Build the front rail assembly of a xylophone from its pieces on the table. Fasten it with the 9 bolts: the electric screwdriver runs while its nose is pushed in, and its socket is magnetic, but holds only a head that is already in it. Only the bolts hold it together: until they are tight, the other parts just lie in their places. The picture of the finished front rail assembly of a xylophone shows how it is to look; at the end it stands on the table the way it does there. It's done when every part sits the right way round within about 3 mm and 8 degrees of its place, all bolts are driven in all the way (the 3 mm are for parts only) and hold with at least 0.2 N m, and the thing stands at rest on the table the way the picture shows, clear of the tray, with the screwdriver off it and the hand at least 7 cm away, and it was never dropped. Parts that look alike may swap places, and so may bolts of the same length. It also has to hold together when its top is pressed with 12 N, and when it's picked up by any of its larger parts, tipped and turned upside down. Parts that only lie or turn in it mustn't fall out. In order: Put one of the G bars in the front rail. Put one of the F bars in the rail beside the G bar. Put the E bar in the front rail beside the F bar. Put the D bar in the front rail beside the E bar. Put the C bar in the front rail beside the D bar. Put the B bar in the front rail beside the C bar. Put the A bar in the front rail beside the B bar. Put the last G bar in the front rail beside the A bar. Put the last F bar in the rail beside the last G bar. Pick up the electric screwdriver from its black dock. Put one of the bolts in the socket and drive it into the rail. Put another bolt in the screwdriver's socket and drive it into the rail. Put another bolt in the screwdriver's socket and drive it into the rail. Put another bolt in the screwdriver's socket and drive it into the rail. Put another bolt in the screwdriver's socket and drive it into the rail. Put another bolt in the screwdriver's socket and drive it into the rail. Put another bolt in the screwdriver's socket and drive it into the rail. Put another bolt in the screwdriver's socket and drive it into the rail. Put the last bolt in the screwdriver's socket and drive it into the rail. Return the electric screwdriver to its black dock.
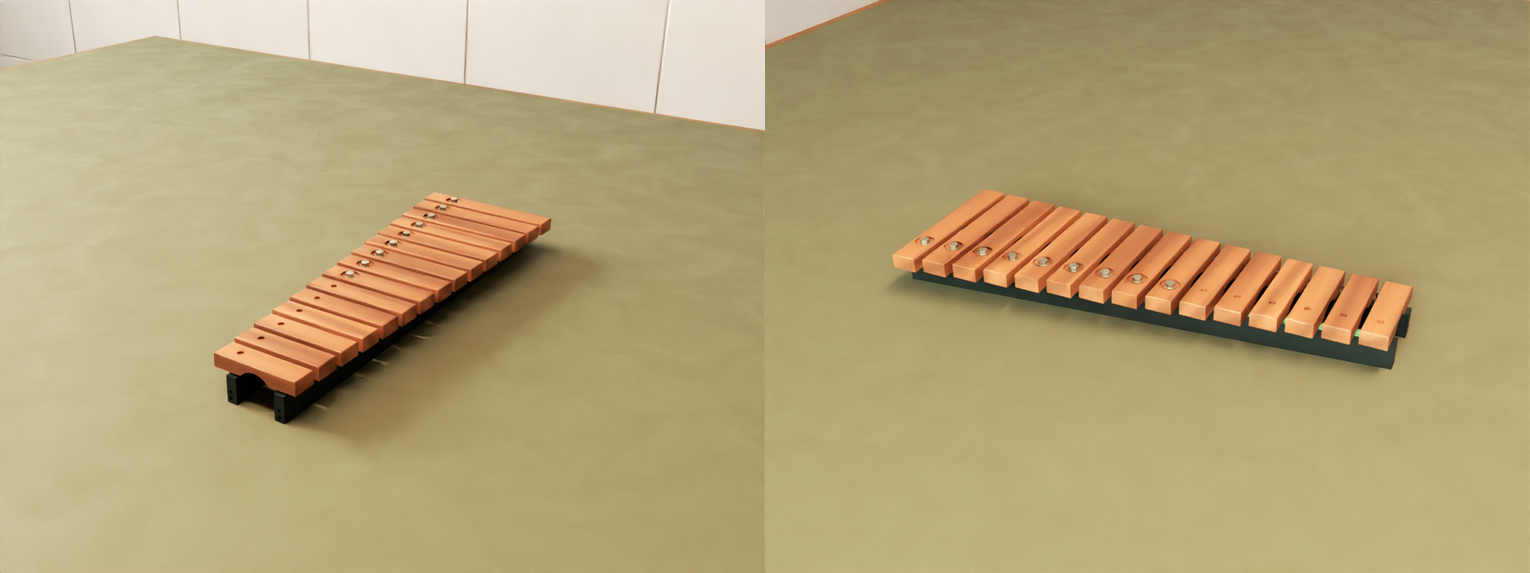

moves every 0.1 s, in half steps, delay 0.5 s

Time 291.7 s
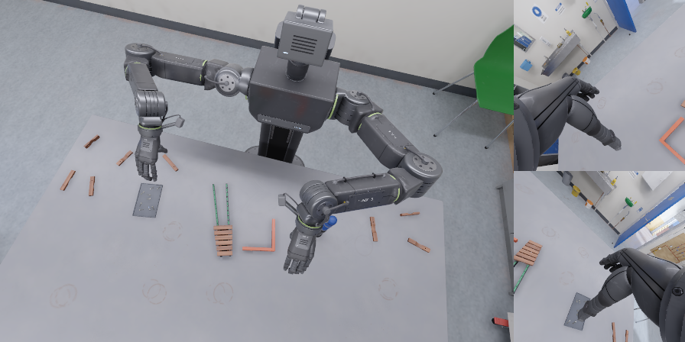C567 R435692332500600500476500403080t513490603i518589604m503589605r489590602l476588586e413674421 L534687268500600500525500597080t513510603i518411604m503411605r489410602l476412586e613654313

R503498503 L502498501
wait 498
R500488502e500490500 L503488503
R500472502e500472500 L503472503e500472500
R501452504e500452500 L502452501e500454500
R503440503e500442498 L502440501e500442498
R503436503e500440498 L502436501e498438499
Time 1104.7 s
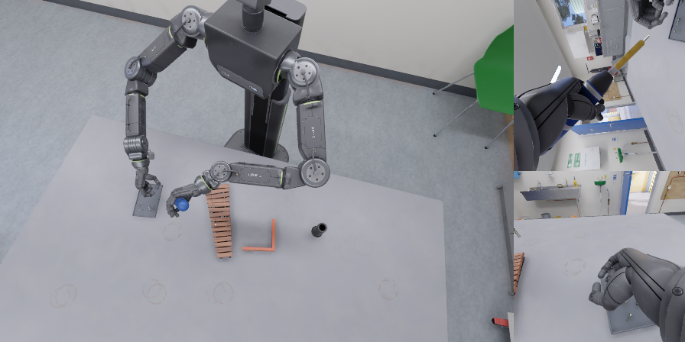C567 R413759333559575469447506415004t515528590i515551591m505536562r492534555l482533550e398708440 L448714300470547417595525480000t514453601i518441603m504466602r490451602l478453590e557694330

L559590497466512472500
L555596498469510475500l499500500
L543590499477506481500
L527574501486504487500
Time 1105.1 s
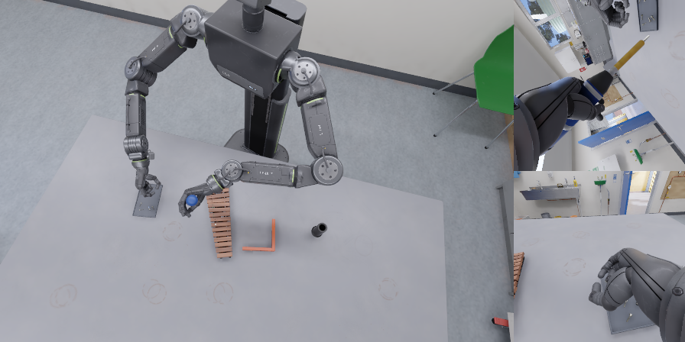C567 R413759333559575469447507415004t515527590i515551591m505536562r492534555l482533550e398708440 L458715299471533410596503471000t514453601i518441603m504466602r490451602l478453590e565689330

L513554503m501506497l500499500
L505534505t499488494
L503516503
L501504504l501501500
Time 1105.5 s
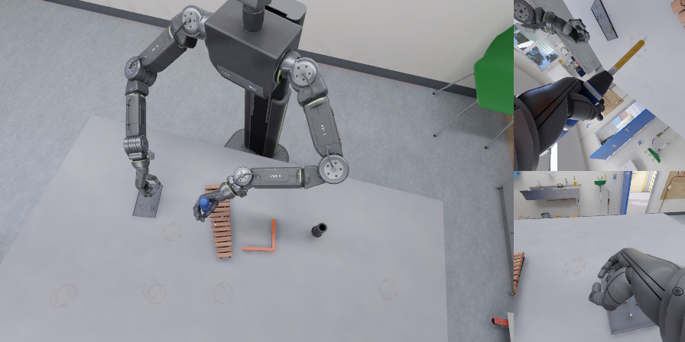C567 R414759333559575469447507415004t515527590i515551591m505536562r492534555l482533550e398707440 L467730298470519407592482466000t514453601i518441603m504466602r490451602l477453590e572692333

hold
hold
hold
Lm501507496
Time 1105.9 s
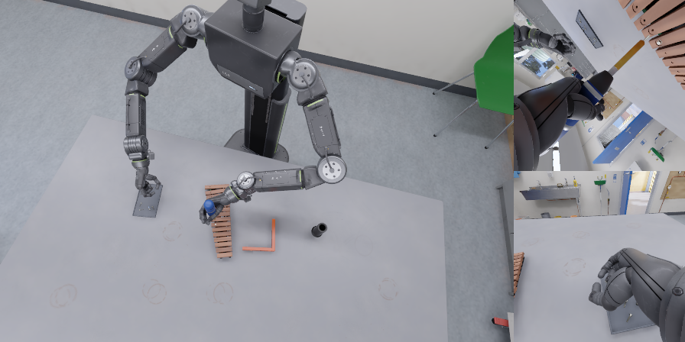C567 R413759333559575469447507415004t515527590i515551591m505536562r492534555l482533550e398707440 L470740298469517406591476466000t514452601i518441603m504466603r490451602l477452590e573697336

hold
Ll500499500
hold
hold
Ll500501500
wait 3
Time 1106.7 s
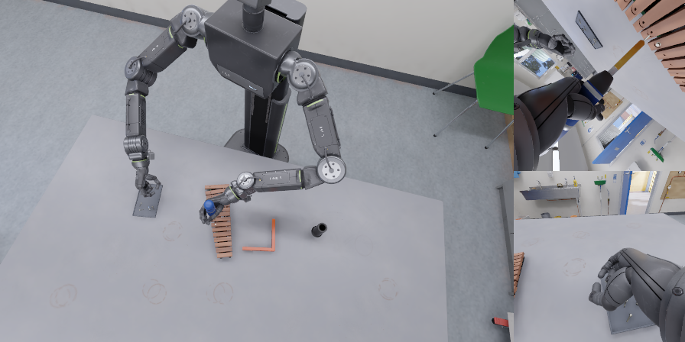C567 R413759333559575469447507415004t515527590i515551591m505536562r492534555l482533550e398707440 L470740298469517406591476466000t514453601i518441603m504466603r490451602l477453591e573698336

Ll500499500
hold
hold
Ll500501500
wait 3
Ll500499500
hold
hold
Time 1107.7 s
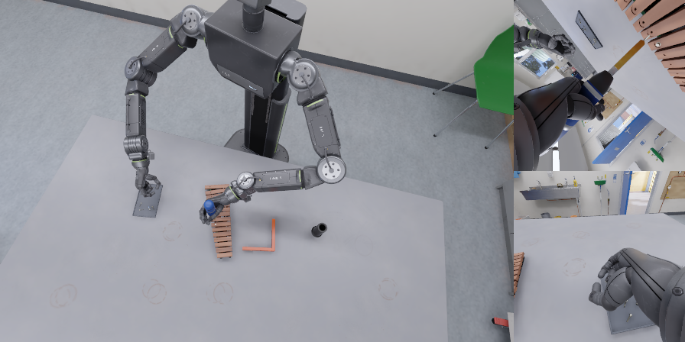C567 R413759333559575469447507415004t515527590i515551591m505536562r492534555l482533550e398707440 L470740298469517406591477466000t514453601i518441603m504466603r490451602l477452591e573698336

Ll501501500
hold
hold
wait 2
Ll500499500
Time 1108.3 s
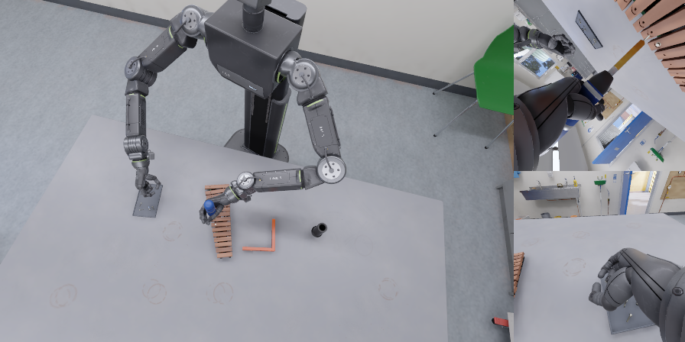C567 R413759333559575469447507415004t515527590i515551591m505536562r492534555l482533550e398707440 L470740298469517406591477466000t514453601i518441603m504466603r490451602l477452591e573698336

hold
hold
Ll500501500
hold
hold
hold
Ll499499500
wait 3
Ll501501500
hold
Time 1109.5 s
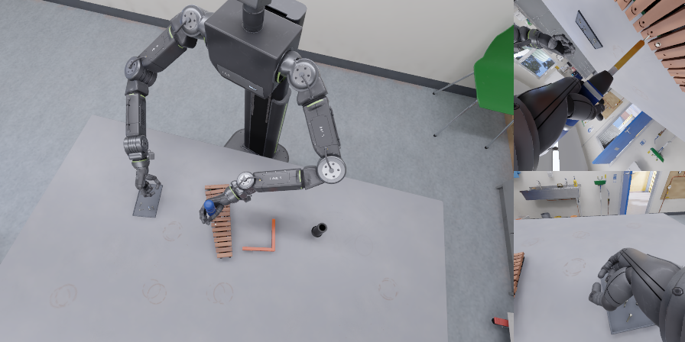C567 R413759333559575469447507415004t515527590i515551591m505536562r492534555l482533550e398707440 L470740298469517406591477466000t514453601i518441603m504466603r490451602l477452591e573698336

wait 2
L501500504500500502500
L503502503
L503502505
L503502503e498500499
L503502503500500500500
L501504504
L501506504
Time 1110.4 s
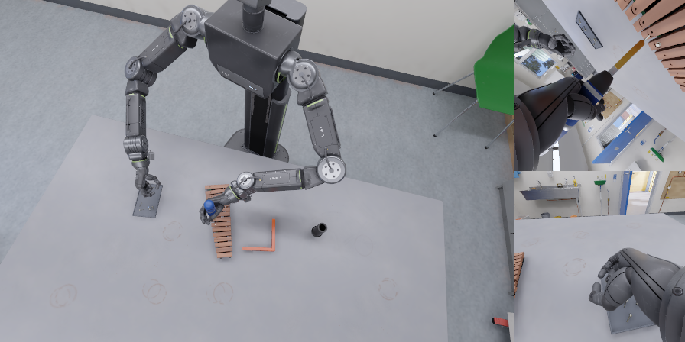C567 R413759333559575469447507415004t515527590i515551591m505536562r492534555l482533550e398707440 L470740298469516406591477466000t514453601i518441603m504466603r490451602l477452591e573698336

L500504502500500500500
hold
hold
hold
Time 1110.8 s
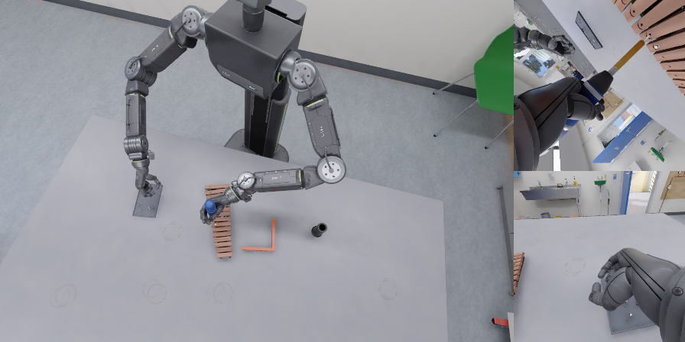C567 R413759333559575469447507415004t515527590i515551591m505536562r492534555l482533550e398708440 L470741298469516406591477466000t514453601i518441603m504466603r490451602l477452591e573698337

hold
hold
hold
hold
hold
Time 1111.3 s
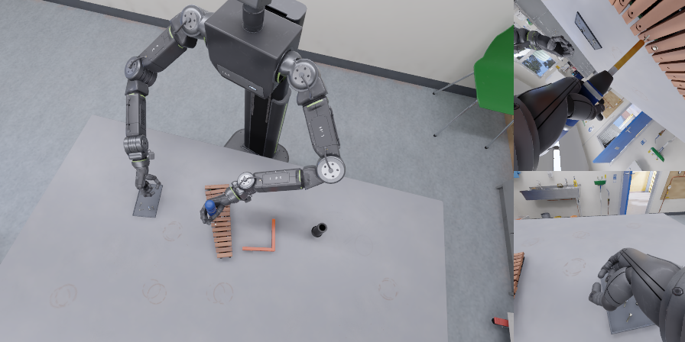C567 R413759333559575469447507415004t515527590i515551591m505536562r492534555l482533550e398708440 L470742298469516406591477466000t514453601i518441603m504466603r490451602l477452591e573699337

hold
hold
Lt500488494
hold
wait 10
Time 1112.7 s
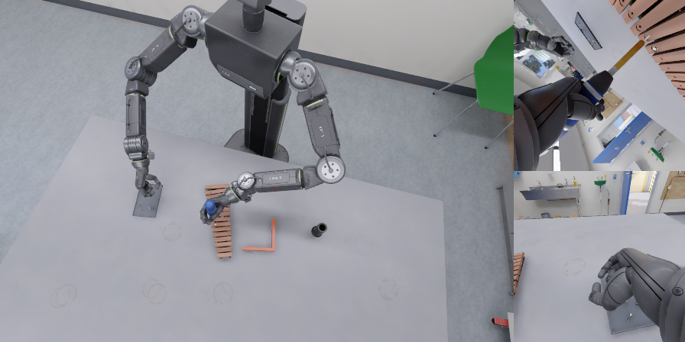C567 R413759333559575469447506415004t515527590i515551591m505536562r492534555l482533550e398708440 L470742298469516406591477466000t514453601i518441603m504466603r490451602l477452591e573699337

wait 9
Lt499488494
hold
hold
hold
hold
hold
hold
hold
hold
L501494504
L501492504
hold
hold
L500496502
L500500502
L499502502
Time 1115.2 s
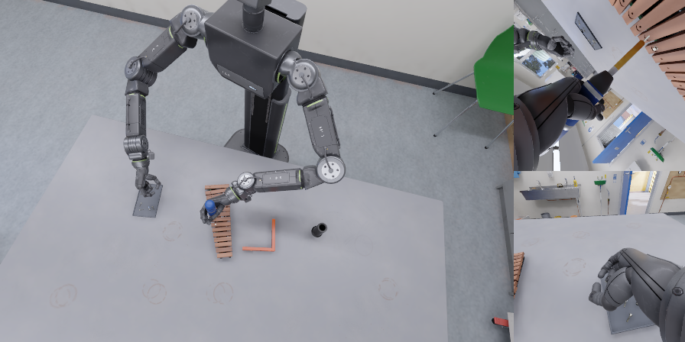C567 R413759333559575469447506415004t515527590i515551591m505536562r492534555l482533550e398708440 L470742299469516406591477466000t514453601i518441603m504466603r490451602l477452591e573699337

L499504502
hold
hold
hold
hold
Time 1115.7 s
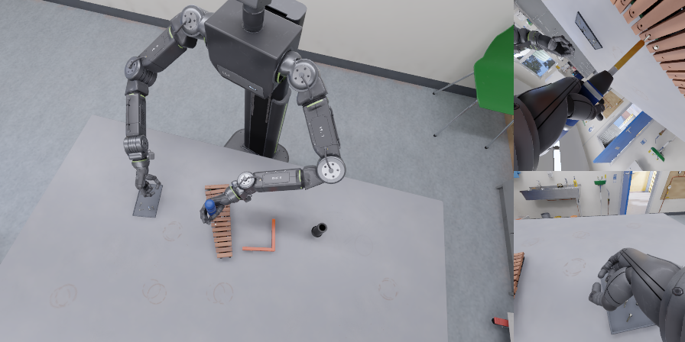C567 R413759333559575469447506415004t515527590i515551591m505536562r492534555l482533550e398708440 L470742299469516406591477466000t514453601i518441603m504466603r490451602l477452591e573699337

hold
hold
hold
hold
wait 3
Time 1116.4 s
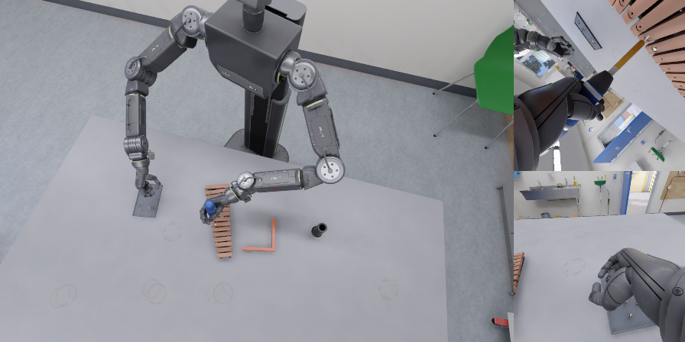C567 R413759333559575469447507415004t515527590i515551591m505536562r492534555l482533550e398708440 L470742299469516406591477466000t514453601i518441603m504466603r490451602l477452591e573699337

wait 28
L500500502
L500502502
L500502500
L500502500
hold
hold
L502500501
L502502501
hold
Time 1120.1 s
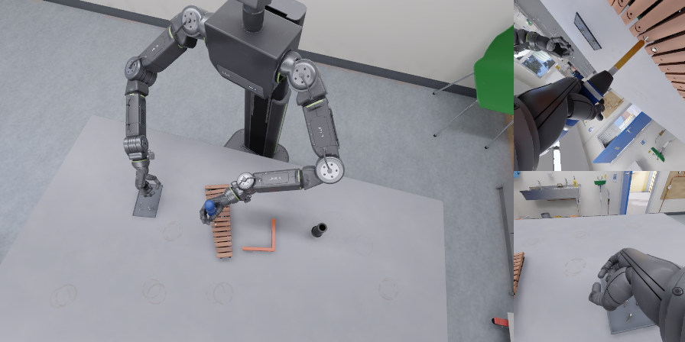C567 R413759333559575469447507415004t515527590i515551591m505536562r492534555l482533550e398708440 L470743298469516406591477466000t514453601i518441603m504466603r490451602l477452591e573700337

L500502502
hold
hold
hold
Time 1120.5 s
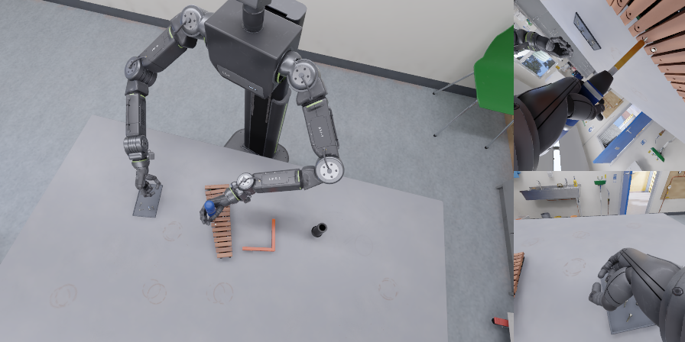C567 R413759333559575469447507415004t515527590i515551591m505536562r492534555l482533550e398708440 L470743298469516406591477466000t514453601i518441603m504466603r490451602l477452591e572700337

hold
hold
hold
hold
